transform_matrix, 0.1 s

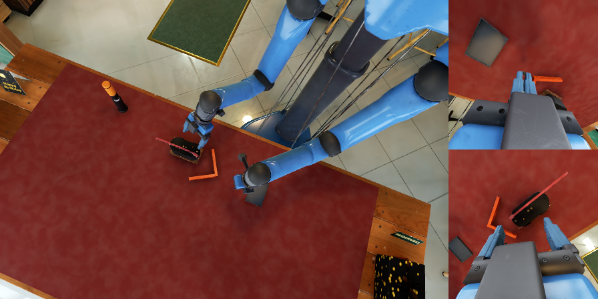R 506 -313 178, 36 -8 -93, -20 -98 0, 84. L 541 -47 132, 10 -13 -99, 69 -70 16, 6. Base. Camera 763 -50 1154, -29 -13 -95, -60 80 7
right matrix: 0.910 -0.203 0.361 0.506 -0.187 -0.979 -0.078 -0.313 0.369 0.003 -0.929 0.178; gripper: 0.084
left matrix: 0.716 0.691 0.095 0.541 0.697 -0.705 -0.130 -0.047 -0.023 0.159 -0.987 0.132; gripper: 0.006
base: 0.000 0.000 0.000

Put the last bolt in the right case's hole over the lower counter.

right matrix: 0.910 -0.203 0.361 0.506 -0.187 -0.979 -0.077 -0.314 0.369 0.003 -0.929 0.179
left matrix: 0.754 0.635 0.170 0.552 0.647 -0.762 -0.028 -0.056 0.112 0.131 -0.985 0.143; gripper: 0.000
